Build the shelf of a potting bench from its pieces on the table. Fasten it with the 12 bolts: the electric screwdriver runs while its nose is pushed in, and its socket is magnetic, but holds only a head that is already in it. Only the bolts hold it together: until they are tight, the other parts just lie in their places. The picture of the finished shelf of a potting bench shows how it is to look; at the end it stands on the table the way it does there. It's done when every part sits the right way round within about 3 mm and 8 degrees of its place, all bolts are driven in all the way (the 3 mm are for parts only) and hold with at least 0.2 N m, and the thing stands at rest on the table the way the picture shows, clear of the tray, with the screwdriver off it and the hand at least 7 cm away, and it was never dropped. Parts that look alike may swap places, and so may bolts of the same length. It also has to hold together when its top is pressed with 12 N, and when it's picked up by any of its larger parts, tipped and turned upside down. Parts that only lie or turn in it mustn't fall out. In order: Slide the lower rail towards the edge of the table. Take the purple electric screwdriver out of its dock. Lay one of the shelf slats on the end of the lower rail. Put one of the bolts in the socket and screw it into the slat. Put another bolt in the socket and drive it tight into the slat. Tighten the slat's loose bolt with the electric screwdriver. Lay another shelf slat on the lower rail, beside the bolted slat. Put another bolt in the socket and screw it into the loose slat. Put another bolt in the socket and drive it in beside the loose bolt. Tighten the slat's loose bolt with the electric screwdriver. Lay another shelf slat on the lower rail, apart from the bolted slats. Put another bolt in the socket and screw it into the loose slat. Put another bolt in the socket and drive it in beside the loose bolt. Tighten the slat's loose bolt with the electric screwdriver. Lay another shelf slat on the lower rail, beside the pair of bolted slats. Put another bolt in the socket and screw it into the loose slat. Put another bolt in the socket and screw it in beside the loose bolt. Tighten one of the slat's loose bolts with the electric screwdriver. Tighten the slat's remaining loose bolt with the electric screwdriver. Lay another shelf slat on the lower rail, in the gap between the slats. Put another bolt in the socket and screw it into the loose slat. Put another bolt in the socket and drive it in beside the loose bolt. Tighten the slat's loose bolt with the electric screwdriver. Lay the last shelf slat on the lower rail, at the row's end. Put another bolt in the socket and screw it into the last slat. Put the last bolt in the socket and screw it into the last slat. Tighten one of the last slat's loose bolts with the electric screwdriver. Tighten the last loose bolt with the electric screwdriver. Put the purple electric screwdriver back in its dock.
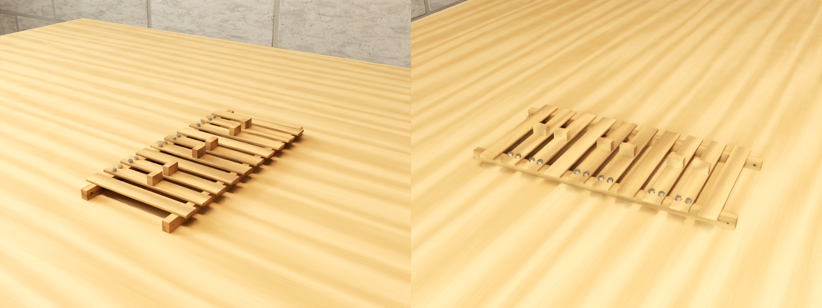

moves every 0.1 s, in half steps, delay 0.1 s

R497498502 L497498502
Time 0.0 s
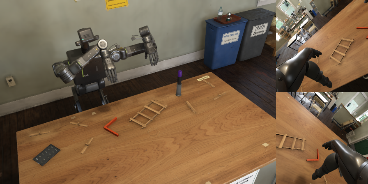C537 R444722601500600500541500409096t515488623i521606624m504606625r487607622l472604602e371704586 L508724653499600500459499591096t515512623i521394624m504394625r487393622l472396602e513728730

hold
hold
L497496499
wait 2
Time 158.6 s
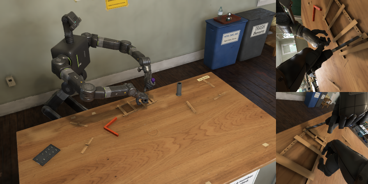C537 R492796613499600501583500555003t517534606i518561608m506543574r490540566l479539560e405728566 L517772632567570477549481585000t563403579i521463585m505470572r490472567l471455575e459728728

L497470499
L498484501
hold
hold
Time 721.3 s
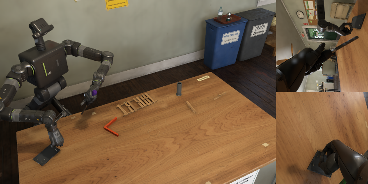C537 R352790517455586523567550446000t518540606i519551608m507545563r490543556l478542551e280722522 L416741547533556424573536558000t564404579i521470575m505473564r489475560l471455574e426726674

R516490523512464497500
R519490524511464496500
R517490525511462496500
R514490524512462493500
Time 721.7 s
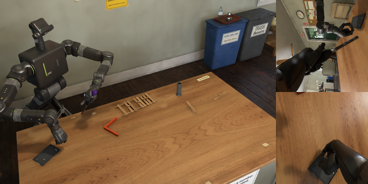C537 R356788521451585518579552469000t518540606i519551608m507545563r490543556l478542551e282723522 L416741547533556424573536558000t564404579i521470575m505473564r489475560l471455574e426726674

R514492524512462493500
R516492523511462491500
R516490523511462491500e512498500
R514490524510464490500i503484487
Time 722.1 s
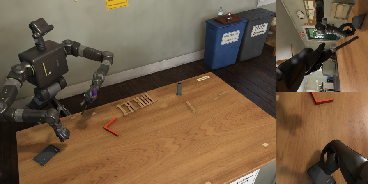C537 R359787525451586512587550495000t518540606i519551608m507545563r490543556l478542551e284724522 L416741547533556424573536558000t564404579i521470575m505473564r489475560l471455574e426726674

R512490525509464488500
R513492527509464488500
R514490524508462486500i503484487
R516488523507464484500t502515491
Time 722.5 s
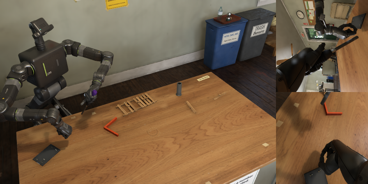C537 R362786529456589506588542520000t518540606i520551608m507545563r490543556l478542551e285724522 L416741547533556424573536558000t564404579i521470575m505473564r489475560l471455574e426726674

R514488524507464484500
R514490524507464484500
R513490522506464483500
R513490522507466480500
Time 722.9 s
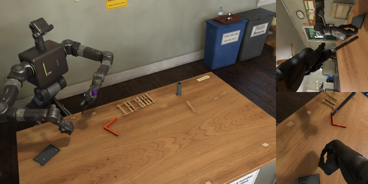C537 R365785533465594501584531544000t518540606i520551608m507545563r490543556l478542551e286725522 L416741547533556424573536558000t564404579i521470575m505473564r489475560l471455574e426726674

R511490526506466478500
R512490525504466479500
R511490523503466477500
R513490522503468477500
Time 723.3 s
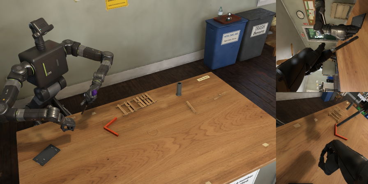C537 R368783537479598497575518564000t518540606i520551608m507545563r490543556l478542551e286727522 L416741547533556424573536558000t564404579i521470575m505473564r489475560l471455574e426726674

R511492523502468476500e496502500
R511492526502468476500
R511492526501470474500
R511492523501470474500
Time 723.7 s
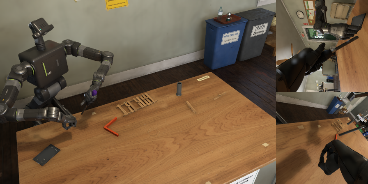C537 R372782541496600496561505579000t518540606i520551608m507545563r490543556l478542551e285727522 L416741547533556424573536558000t564404579i521470575m505473564r489475560l471455574e426726674

R513492522500470472500
R513490522502472471500
R512492525499472470500
R511492526499474470500
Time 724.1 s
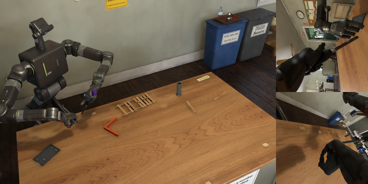C537 R375781545516599498544495590000t518540606i520551608m507545563r490543556l478542551e283729523 L416741547533556424573536558000t564404579i521470575m505473564r489475560l471455574e426726674

R511494526498474469500
R511494523498476469500
R512494521495476468500
R514492520495478468500
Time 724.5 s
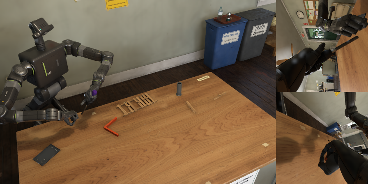C537 R378780550536593501526489596000t518540606i520551608m507545563r490543556l478542551e281732524 L416741547533556424573536558000t564404579i521470575m505473564r489475560l471455574e426726674

R513492522494478466500
R513492522496478465500
R512492525495478464500
R511492523494480466500e492512507
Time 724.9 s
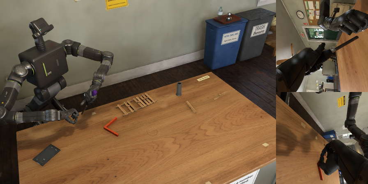C537 R382778554556582505508488599000t518540606i520551608m507545563r490543556l478542551e279735525 L416741547533556424573536558000t564404579i521470575m505473564r489475560l471455574e426726674

R513494522494482466500
R511496519495484471500 L497500502
R509498516496488477500 L489512502503500501500
R506494510496492486500 L485518502
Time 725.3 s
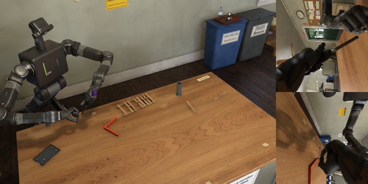C537 R385777558572569510494491599000t518540606i520551608m507545563r490543556l478542551e278738527 L415741547533556424573536558000t564404579i521470575m505473564r489475560l471455574e426726674

R501496506499496494500 L481520504
Ri504484486 L487514505
L491506505
hold
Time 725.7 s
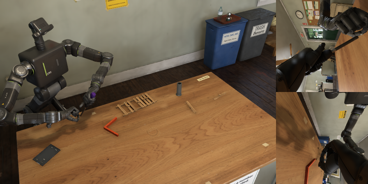C537 R385777558574566511491492599000t518540606i519551608m507545563r490543556l478542551e278740527 L413745547533557425573535559000t564404579i521470575m505473564r489475560l471455574e426728674

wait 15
Rt502514492
hold
L496502505
L491508505
L489510504
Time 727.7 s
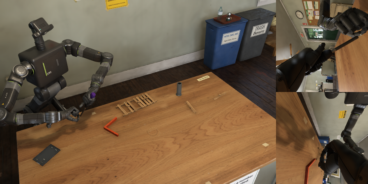C537 R385777558574566511492492599000t517540606i519551608m507545563r490543556l478542551e278740527 L412746547533557425573535559000t564404579i521470575m505473564r489475560l471455574e425728674

L490506503
L490502503
L493502504
hold
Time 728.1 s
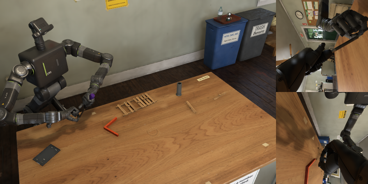C537 R385777558574566511492492599000t517540606i519551608m507545563r490543556l478542551e278740527 L411748547533557425573535559000t564404579i521470575m505473564r489475560l471455574e425730674

hold
L499496503
R499496503
hold
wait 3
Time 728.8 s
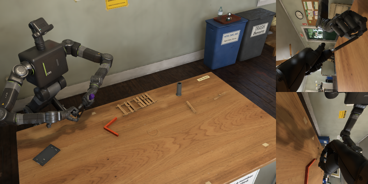C537 R385776558574566511492492599000t517540606i519551608m507545563r490543556l478542551e278740527 L410748547533557425573535559000t564404579i521470575m505473564r489475560l471455574e425731674

hold
L497496499
L496496498
L497496495
L500498496
hold
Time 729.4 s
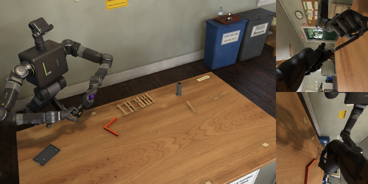C537 R385776558574566511492492599000t517540606i519551608m507545563r490543556l478542551e278740527 L410748546533557425573535559000t565404579i521470575m505473564r489475560l471455574e424731673

L501498502
L503498505
L502498508
L502498511
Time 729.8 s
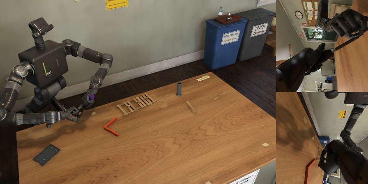C537 R385776558574566511492492599000t518539606i519551608m507545563r490543556l478542551e278740527 L410749546533557425573535559000t565404579i521470575m505473564r489475560l471455574e424730672

L499496510
L497496506
Ri504483485 L497494502
L497496499
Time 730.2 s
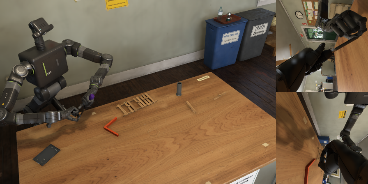C537 R386776558574566512491492599000t517540606i519551608m507545563r490543556l478542551e278740527 L410749547533557425573535559000t564404579i521470575m505473564r489475560l471455574e425731674

L499496498
hold
L503494501
L504496502
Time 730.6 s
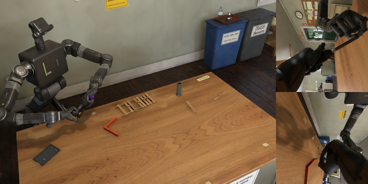C537 R385776558574566511492492599000t518539606i519551608m507545563r490543556l478542551e278740527 L410749546533557425573535559000t565404579i521470575m505473564r489475560l471455574e424731673

L503496505
L502496508
hold
hold
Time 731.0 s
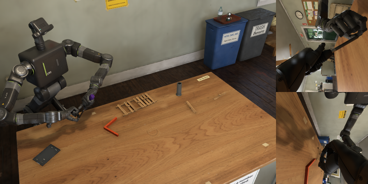C537 R386776558574566511492492599000t518539606i519551608m507545563r490543556l478542551e278740527 L410749547533557425573535559000t565404579i521470575m505473564r489475560l471455574e424731673

L499496503
L498494501
hold
L498494501
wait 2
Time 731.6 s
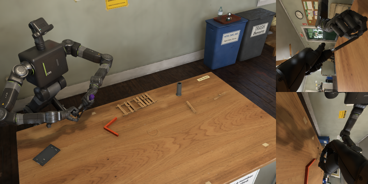C537 R386776558574566511492492599000t518539606i519551608m507545563r490543556l478542551e278740527 L410749546533557425573535559000t565404579i521470575m505473564r489475560l471455574e424731673

L499494503
hold
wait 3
L498500504
L495500503
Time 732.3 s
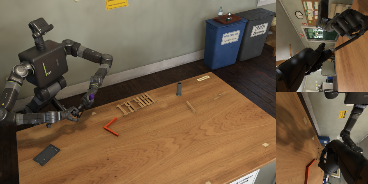C537 R385777558574566512491492599000t518539606i519551608m507545563r490543556l478542551e278740527 L410748546533556425573535559000t565404579i521470575m505473564r489475560l471455574e424731673

L495500503
R501498502t502513494i504485488
Rt501506497i502492494
Rt500499500i501500500
